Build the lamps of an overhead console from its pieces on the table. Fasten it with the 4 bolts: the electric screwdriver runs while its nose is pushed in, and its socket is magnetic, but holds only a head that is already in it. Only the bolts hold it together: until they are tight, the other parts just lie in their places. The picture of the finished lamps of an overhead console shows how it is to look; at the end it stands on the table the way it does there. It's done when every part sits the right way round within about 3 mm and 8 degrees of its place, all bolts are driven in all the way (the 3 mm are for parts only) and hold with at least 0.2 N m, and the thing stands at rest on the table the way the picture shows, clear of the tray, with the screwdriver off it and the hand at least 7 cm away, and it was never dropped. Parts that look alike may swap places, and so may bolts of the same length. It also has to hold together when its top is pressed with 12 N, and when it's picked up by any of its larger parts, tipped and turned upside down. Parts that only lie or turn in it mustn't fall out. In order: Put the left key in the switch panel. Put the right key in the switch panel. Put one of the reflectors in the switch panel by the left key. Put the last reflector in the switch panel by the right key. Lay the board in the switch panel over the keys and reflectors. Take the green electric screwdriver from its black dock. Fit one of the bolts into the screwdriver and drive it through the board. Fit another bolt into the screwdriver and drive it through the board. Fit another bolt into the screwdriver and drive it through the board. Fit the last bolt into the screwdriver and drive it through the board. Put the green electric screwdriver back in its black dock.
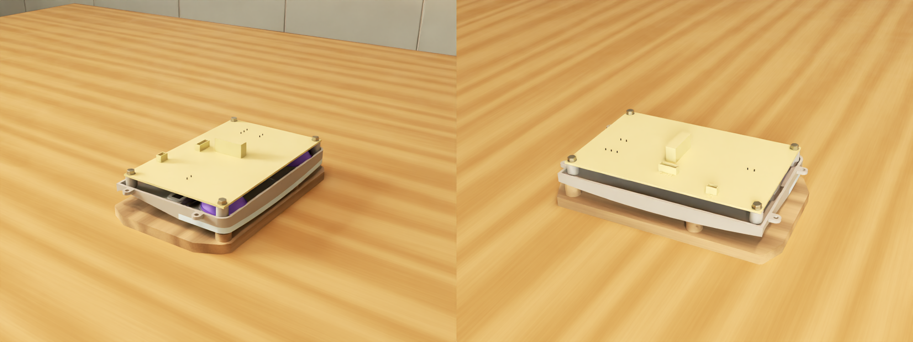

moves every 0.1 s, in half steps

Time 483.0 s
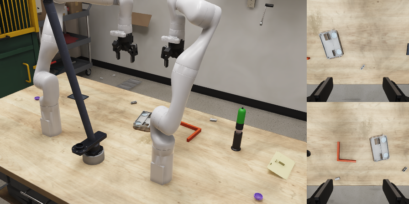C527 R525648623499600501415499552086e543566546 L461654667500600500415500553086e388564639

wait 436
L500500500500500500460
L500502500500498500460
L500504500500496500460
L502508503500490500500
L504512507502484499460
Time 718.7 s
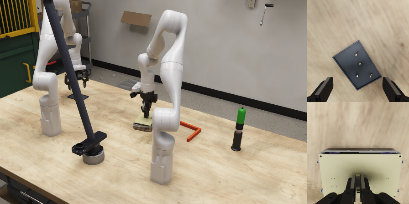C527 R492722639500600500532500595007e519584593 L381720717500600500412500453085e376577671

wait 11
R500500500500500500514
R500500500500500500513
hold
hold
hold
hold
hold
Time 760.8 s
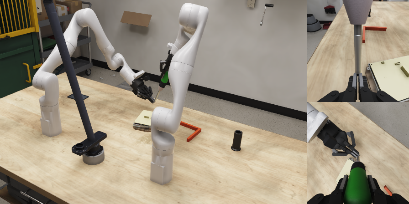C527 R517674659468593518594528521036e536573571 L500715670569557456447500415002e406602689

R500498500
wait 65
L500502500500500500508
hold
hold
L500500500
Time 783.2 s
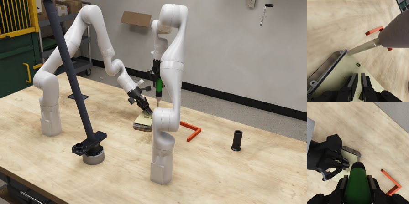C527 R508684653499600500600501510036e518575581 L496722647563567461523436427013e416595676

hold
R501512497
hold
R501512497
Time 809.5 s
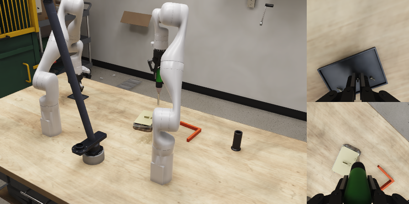C527 R508670653499600499599501514036e518573577 L382731715500600500562500422007e394583676

L501504502
hold
L499502498
hold
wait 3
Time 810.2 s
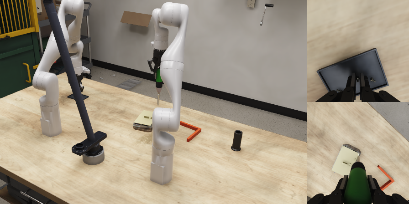C527 R508670653499600499599501514036e518573577 L382731715500600500562500422007e394584676

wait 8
L500502500500500500506
hold
hold
hold
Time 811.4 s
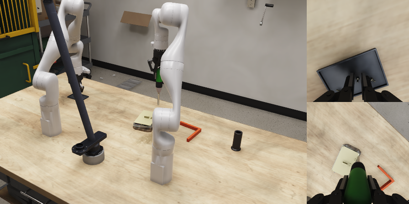C527 R508670653499600499599501514036e518573577 L382731715500600500562500422013e394584676

hold
L500498500
L498496501
L496486500
L492476498500500500503
L490468495
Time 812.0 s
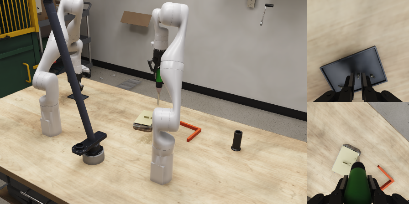C527 R508670653499600499599501514036e518573577 L381728715500600500562500422015e393582674

L487468491500500500496
L490476492
L495486496
hold
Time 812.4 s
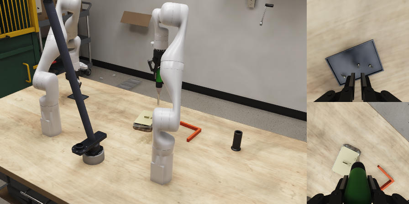C527 R508670653499600499599501514036e518573577 L379723714500600500562500422010e392579670

L500498500
hold
hold
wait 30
L500500500500500500503
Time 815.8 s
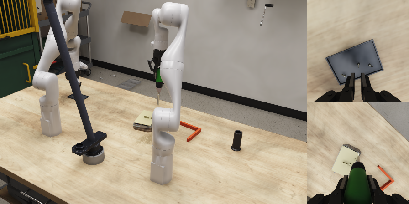C527 R508670653499600499599501514036e518573577 L379723714500600500562500422011e392579670

L500504500
L502510499500502500500
L503520498500502500496
L503526501
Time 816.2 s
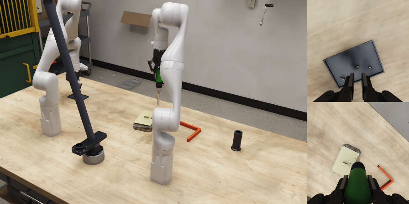C527 R508670653499600499599501514036e518573577 L380726714500600500562500421009e392580671

L500528500500502500500
L498526501
L499520503
L500514500
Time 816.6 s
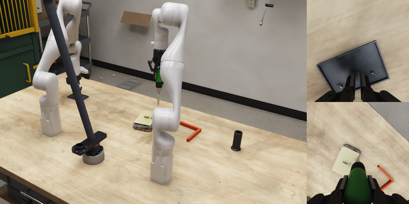C527 R508670653499600499599501514036e518573577 L380731714500600500561500421009e391583676

L500508500
hold
L499506498500500500495
hold
hold
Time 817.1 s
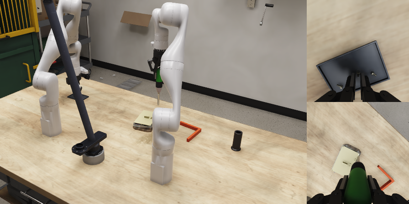C527 R508670653499600499599501514036e518573577 L380731714500600500561500421009e391583676

hold
hold
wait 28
L499504498
L501502497
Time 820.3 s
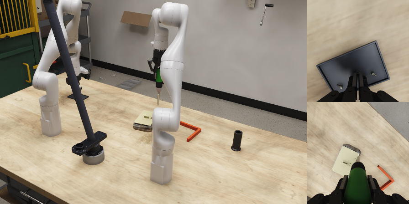C527 R508670653499600499599501514036e518573577 L380731714500600500561500421002e391583676

L502494496
L506486494499502498500
L518474495498506497500
L532468491496510493500
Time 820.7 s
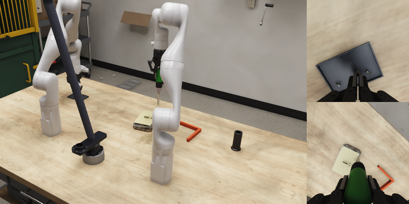C527 R508670653499600499599501514036e518573577 L383727712502600499558498419002e391581674

L555466486494516490500
L569468482492522484500
L585476474492528479500e491492489
L591484468491530478500
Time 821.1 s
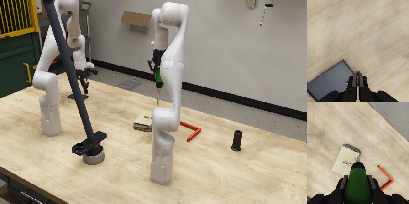C527 R508670653499600499599501514036e518573577 L398721708513599492542487410002e389578669

R501496502500502500500 L602488463490534473500
R501496502500504500500 L602484466492532472500
R501496502501512502500 L603484468493532471500
R502496503503522505500 L604486470495532470500
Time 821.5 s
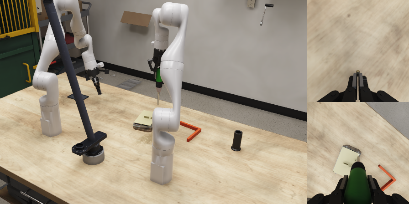C527 R508670653498600499600502510036e518573577 L418718701527595483519477404002e387578671

R504490507504534507500 L599488470497530469500
R505486508504544510500 L600490467497530466500e489520528
R506486510504552514500 L599488466497530466500
R509486511505558516500 L598484468500528467500
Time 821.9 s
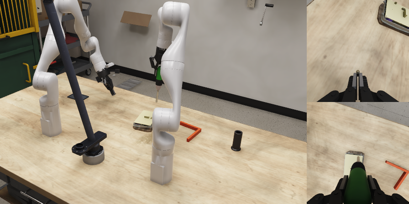C527 R509668656490599505596511473036e519572575 L443715693545585471487475404002e386582676

R510486512502562518500 L600482467502526466500
R506484513500562519500 L599484470504526465500
R508486512498562520500 L601482472505524463500
R508484512497562521500 L602482471505524463500
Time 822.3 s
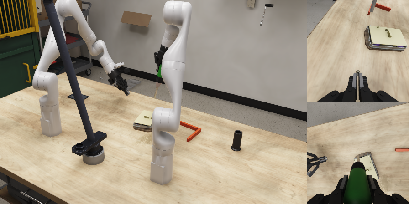C527 R511665658480597512570523433036e520570572 L465711686558572463463484409002e384588684

R506486513495560522500 L596486472505522466500
R506486513495558522500 L588490475506518468500e505548542
R503494512494552520500 L578498474504512473500
R503502512495542518500 L570508472503508479500
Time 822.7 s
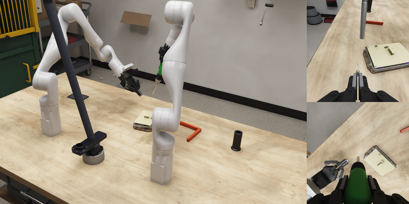C527 R512663661471594517536528411036e521570571 L481709681566562458450495414002e386597692

R496512512494530513500 L555518475503506486500
R495518510496522509500 L541522479502502492500
R491522508499512506500 L530520483
R493522507499504503500 L520518487
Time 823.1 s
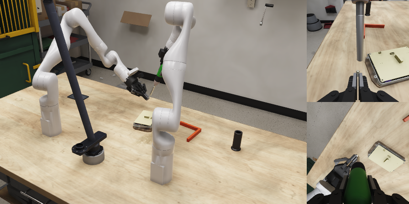C527 R511667663468592520518527405036e522571573 L491713676569558457447500415002e389605697

R493514504 L513510494
R496504500 L504506500
R497498499
hold
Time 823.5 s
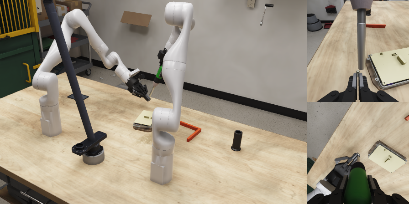C527 R510670664467592520518527405036e522571574 L493715675570557457447500415002e391606697

R500498500500502500500
hold
hold
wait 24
R503500501
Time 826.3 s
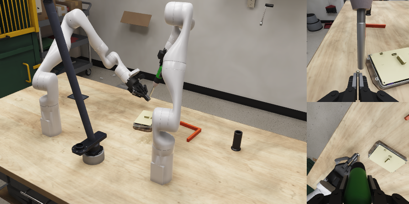C527 R510670664468592520517527405036e522571574 L493715675570558457448500415002e390606697

R504502500
R506508501
R507510503
R504512502
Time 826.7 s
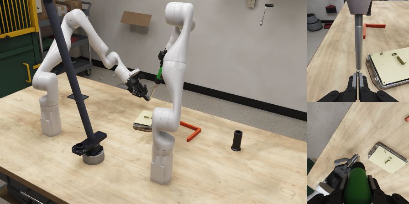C527 R511671664468592520517526405036e522572575 L493715675570558457448500415002e390606697

R501508502
R498506501
R498504501
R498502501
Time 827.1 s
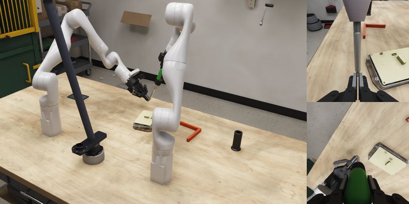C527 R511673664468592520517527405036e523572575 L493715675570558457448500415002e390606697

R498502501502494499500
R500500500507482496500
R502500499511470495500
R503500501513466494500
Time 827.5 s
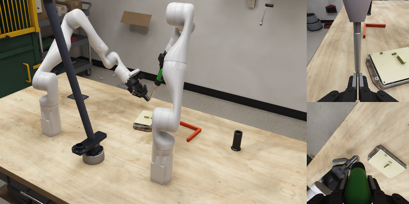C527 R511673664468592520526529408036e524572575 L493715675570558457448500415002e391606698

R501500502512464492500
R498498501512464492500
R497500499513464494500
R499500498513464494500
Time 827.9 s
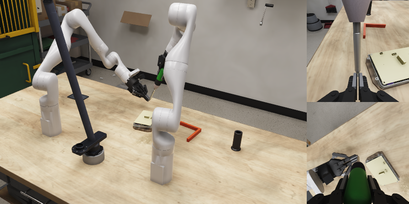C527 R511673665467592520554536424036e526573575 L493715675570558457448500415002e391606697

R498500497513464494500
R500500496513466494500
R501500497513466494500
R500500500512464492500
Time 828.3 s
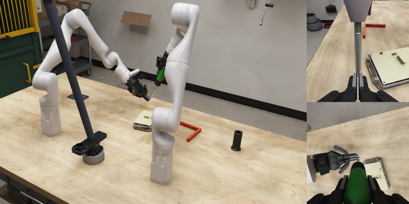C527 R511674664467592520572539442036e528572574 L493715675570558457448500415002e391606697

R501500502512464492500 L500498500
R501500502513466494500
R499500503513466494500
R498498504512464492500
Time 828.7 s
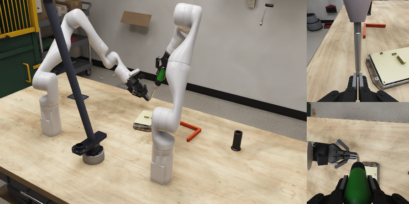C527 R511674664466592520587538470036e531573574 L493715675570558457448500415002e390606697

R498498504515464493500
R498498501515464493500
R499500498513466494500
R499500498513466494500
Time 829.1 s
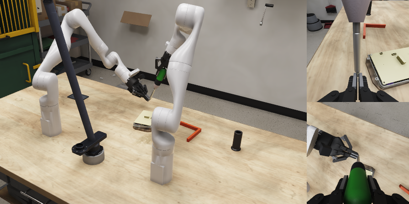C527 R511673665467592520594534499036e533573574 L493715675570558457447500415002e390606697

R501500497513464494500
R502500499512464492500
R501500502508472495500
R501500502502492499500
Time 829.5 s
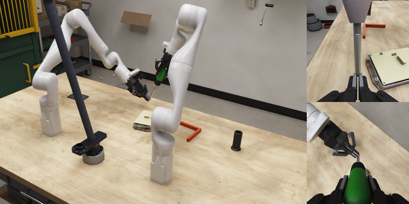C527 R511673665466592520592529525036e536574574 L493715675570558457447500415002e391606697

R498500501498506501500
R497500499500502500500
R497500499
R500502500498506501500
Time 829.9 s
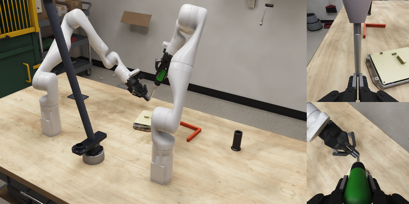C527 R511674665466592520592529524036e535574574 L493715675570558457448500415002e390606697

R501502502495514503500
R500502500498506501500
R498502501501496497500
R497502499502494499500
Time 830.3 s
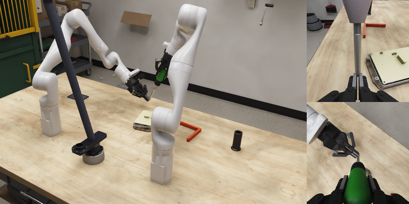C527 R510674665466592520593530521036e535574574 L493715675570558457448500415002e391606697

hold
R500502500500500500500
R498500501
hold
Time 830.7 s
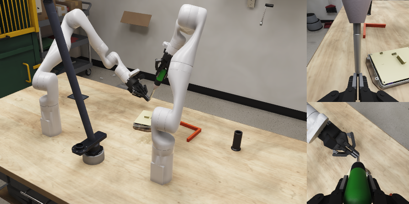C527 R511674665466592520593530522036e535574574 L493715675569558457448500415002e391606697

hold
hold
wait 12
R500500500
R502498499
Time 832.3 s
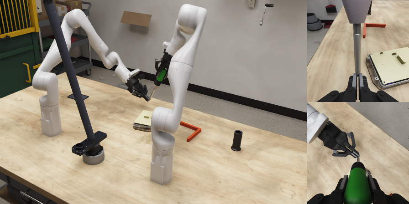C527 R511674665466592520593530522036e535574574 L493715675569558457447500415002e391606697

R503494498500502500500
R505492497498506501500
R504488495495512503500
R506486494494516502500
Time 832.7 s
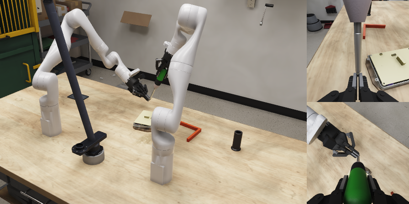C527 R511673664465592520593532517036e535574573 L493714675570558457447500415002e391606697

R505484497495518503500
R502486496495514503500
R502492496497508502500
R500494500498504501500 L500502500
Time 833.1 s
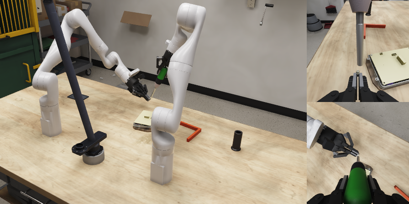C527 R512671663466592520594533506036e534573572 L493714675570557457447500415002e390606697

hold
L500502500
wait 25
R500498500
R498500501
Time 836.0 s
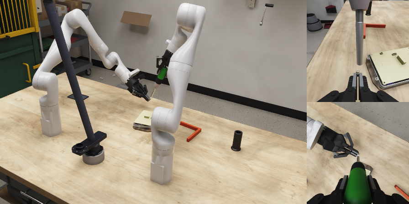C527 R512670663466592520594534505036e534573572 L493715675570558457448500415002e390606698

R499502506
R496506509
R496506509
R496506505 L500498500
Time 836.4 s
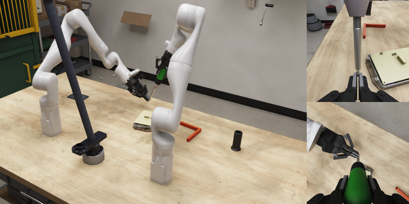C527 R511672665466592519594534505036e534574574 L493715675570558457448500415002e390606698

R498506504
R498506501
R497504499
R499502498
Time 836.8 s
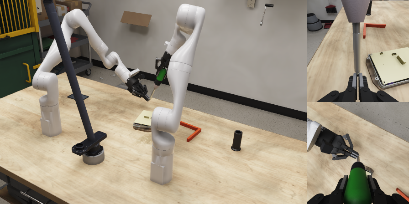C527 R511673665466592520594534505036e534574575 L493715675570558457448500415002e390606697

R499502498497510502500
R500500500492524505500
R500500500488532508500
R499500503487536506500
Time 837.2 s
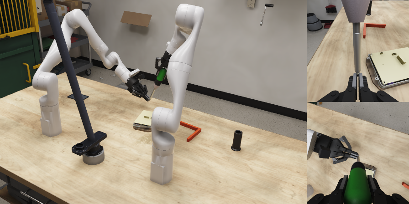C527 R511674665466592520592537485036e533574575 L493715675570558457448500415002e391606697

R498498501487536506500
R498498501488536508500
R497498499488536508500
R496498498488534508500
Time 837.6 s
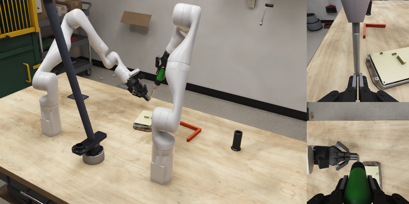C527 R511673665467592520582539458036e530573575 L493715675570558457448500415002e391606697

R496498498488534508500
R499500498488536508500
R499500498488536508500
R502500499488534508500
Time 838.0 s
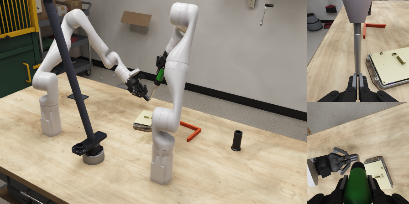C527 R510673664467592521565538434036e527572574 L493715675570558457447500415002e391606697

R501500502485534507500
R500498504485536507500
R499498503487536506500
R498498501488534508500
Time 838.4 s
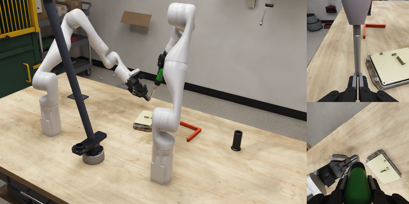C527 R510673665468593519543533416036e525573576 L493714675570558457447500415002e391606697

R498498501488534508500
R497498499488536508500
R499498498488536508500
R502498499488534508500
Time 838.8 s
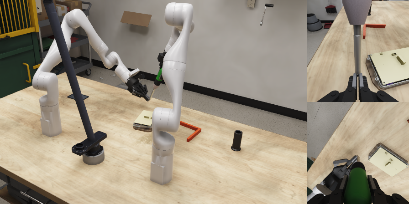C527 R510674665468593520517526405036e522572576 L493714675570557457447500415002e390606697

R503498501486534509500
R503498501485534507500
R503498501493522504500
R498500501500500500500
